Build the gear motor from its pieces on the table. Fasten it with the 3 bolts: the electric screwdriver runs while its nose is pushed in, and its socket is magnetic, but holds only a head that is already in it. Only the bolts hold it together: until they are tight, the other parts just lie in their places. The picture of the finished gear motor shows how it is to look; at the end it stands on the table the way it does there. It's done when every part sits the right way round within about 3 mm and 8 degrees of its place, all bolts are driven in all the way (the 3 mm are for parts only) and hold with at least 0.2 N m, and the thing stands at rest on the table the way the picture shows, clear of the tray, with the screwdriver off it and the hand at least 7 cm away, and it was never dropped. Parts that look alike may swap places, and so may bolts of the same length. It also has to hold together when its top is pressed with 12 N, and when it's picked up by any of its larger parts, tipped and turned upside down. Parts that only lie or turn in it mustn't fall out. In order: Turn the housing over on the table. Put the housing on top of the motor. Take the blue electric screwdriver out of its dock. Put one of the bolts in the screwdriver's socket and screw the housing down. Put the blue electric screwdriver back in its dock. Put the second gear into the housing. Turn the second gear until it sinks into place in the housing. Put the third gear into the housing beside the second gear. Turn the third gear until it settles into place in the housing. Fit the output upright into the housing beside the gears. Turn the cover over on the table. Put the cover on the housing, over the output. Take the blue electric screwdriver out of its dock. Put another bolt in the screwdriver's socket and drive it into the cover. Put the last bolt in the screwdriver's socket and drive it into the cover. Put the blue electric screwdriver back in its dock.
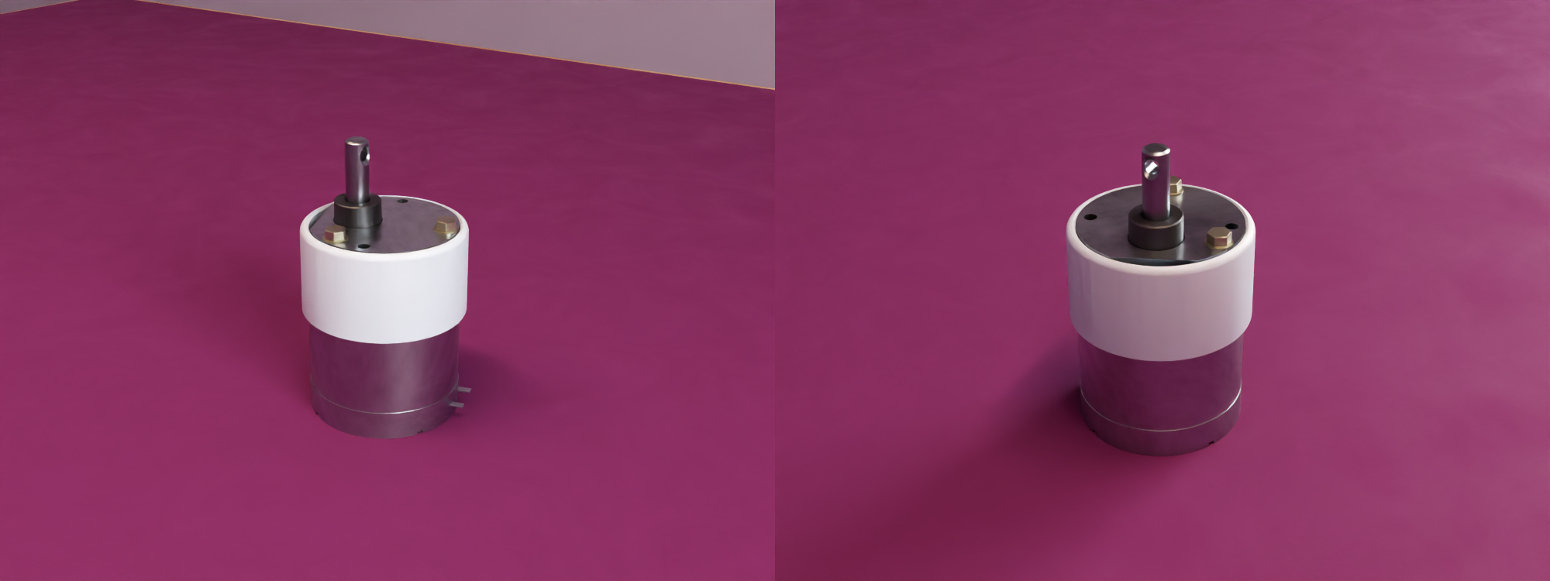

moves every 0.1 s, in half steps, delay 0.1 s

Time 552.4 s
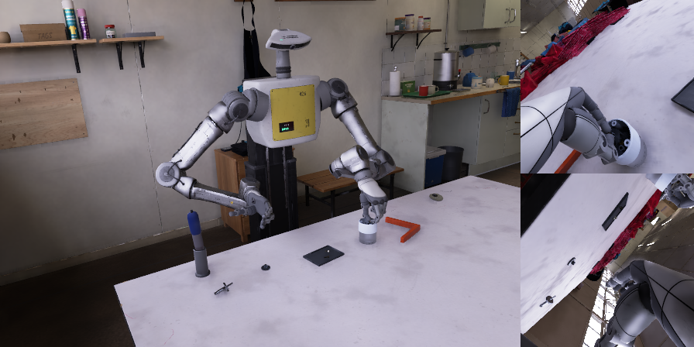C517 R481635560453503412588511454104t509490633i525609636m506612635r489613632e402616641 L586648570500600498457502590000t518459622i519441623m507451567r489453561e620627665

Lt501498499i500502499
Lt500501500i500499500
hold
L500504503t500501500i500498500
Lt500501500
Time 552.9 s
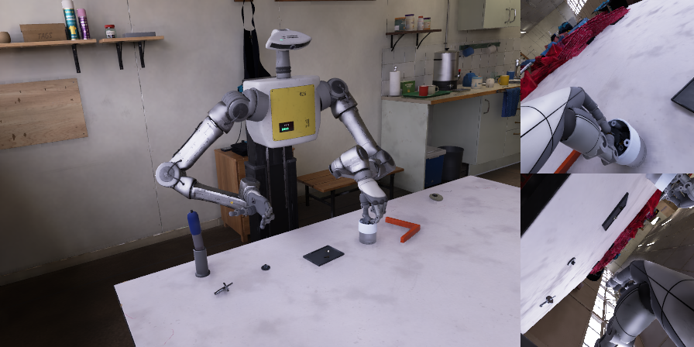C517 R481635560453503412588511454104t509490633i525609636m506612635r489613632e402616641 L586648570500600498457502590000t518460622i519440623m507451567r489453561e620627665

Lt500501500
L500498503i500498501
L501492502
L507484505i499498501
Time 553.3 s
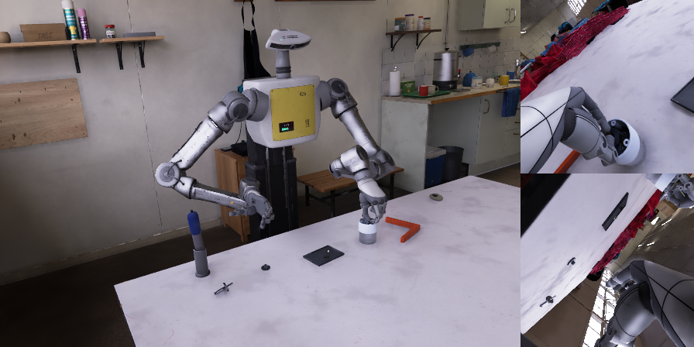C517 R481635560453503412588511454104t509490633i525609636m506612635r489613632e402616641 L585648570500600499457501590000t518461622i519439623m507451567r489453561e620627665

L515478509m500501503r500501502
L520480512m500502507r500502505
L520486512m500502508r500501506
L513492507m500502506r500501506
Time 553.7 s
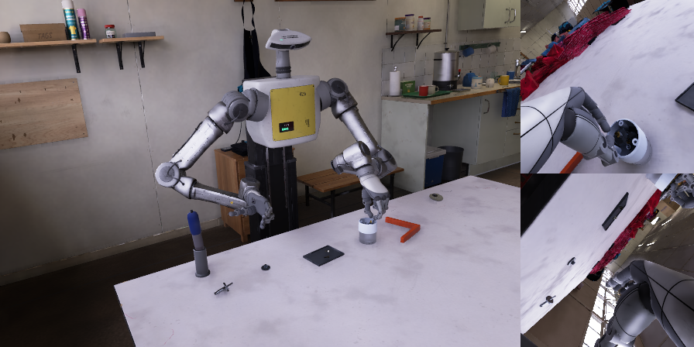C517 R481635560453503412588511454104t509490633i525609636m506612635r489613632e402616641 L588645572500600499457501590000t518461622i519438623m507453572r489455564e622626666

L505496503t500501500m499501504r500501505
Lm499501503r500502504
Lr500501503
Lm500499502
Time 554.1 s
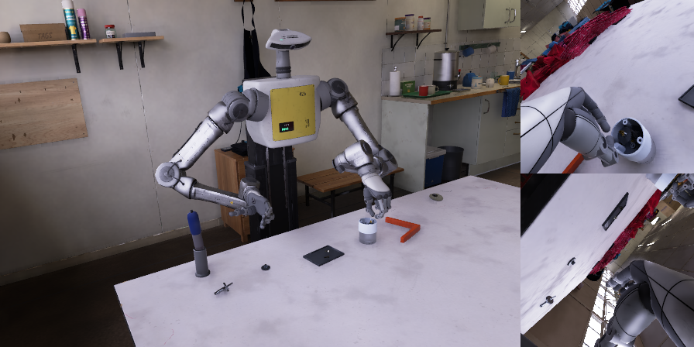C517 R481635560453503412588511454104t509490633i525609636m506612635r489613632e402616641 L589644572500600499457501590000t518462622i519437623m507455578r489457570e623626666

hold
Lm500499502
Lm500499502
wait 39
L500498503500502500500
L496498501500510500500
L493498498500522500500
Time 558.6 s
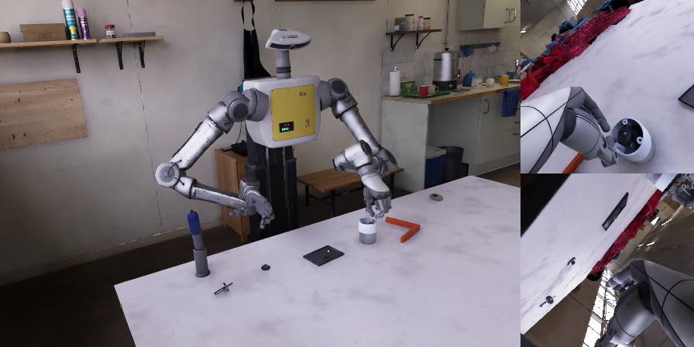C517 R481635560453503412588511454104t509490633i525609636m506612635r489613632e402616641 L589644572500600499457501590000t518462622i519437623m507453580r489457571e623626666

L489498496500536500500
L488496494500540500500
L489496496500532500500e529480497
L492496496500522500500
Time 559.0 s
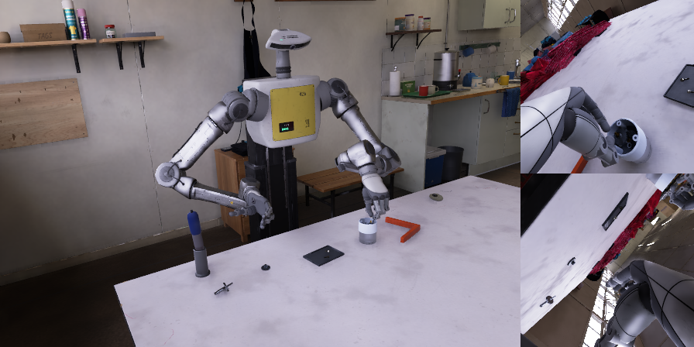C517 R481635560453503412588511454104t509490633i525609636m506612635r489613632e402616641 L587644571501600499477501597000t518462622i519437623m507453580r489457571e627623666

hold
hold
L503498503498500501500
hold
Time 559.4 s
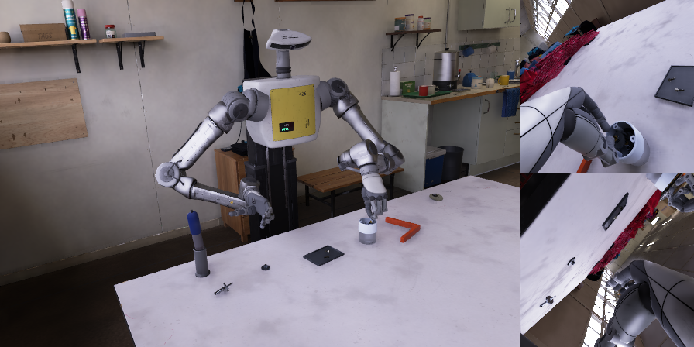C517 R481635560453503412588511454104t509490633i525609636m506612635r489613632e402616641 L586644570501600499487501599000t518462622i519437623m507453580r489457571e629621666

hold
hold
hold
hold
L500498503
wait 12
L501500502
L501504502
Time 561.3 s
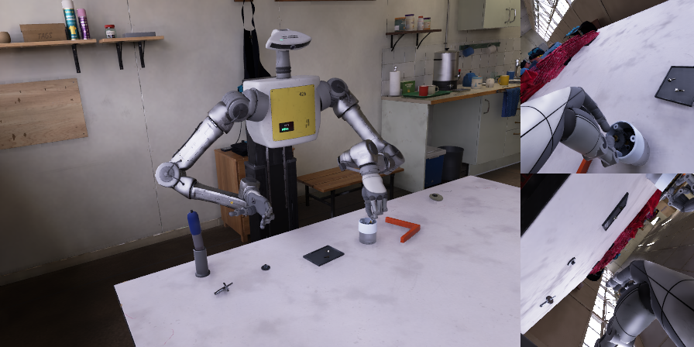C517 R481635560453503412588511454104t509490633i525609636m506612635r489613632e402616641 L586644570501600499487501599000t518462622i519437623m507453580r489457571e630621666

L500510503
L500514503
L501512502
L501508502
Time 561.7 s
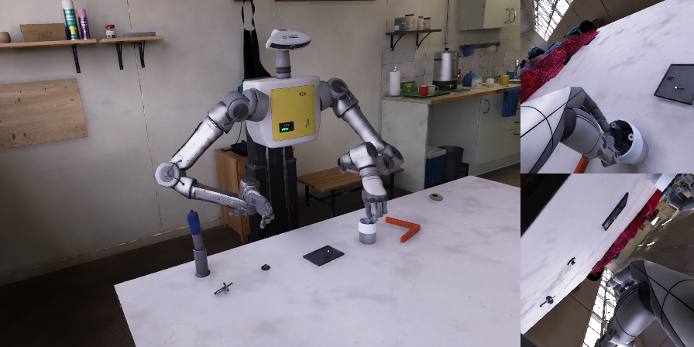C517 R481635560453503412588511454104t509490633i525609636m506612635r489613632e402616641 L586646570501600499487501599000t518462622i519437623m507453580r489457571e629622667

L500506503
Lt500497499i500503499m500500499r500500499
Lt501494498i501505498m500500497r500500497
L503498503t500494498i501505498m500500496
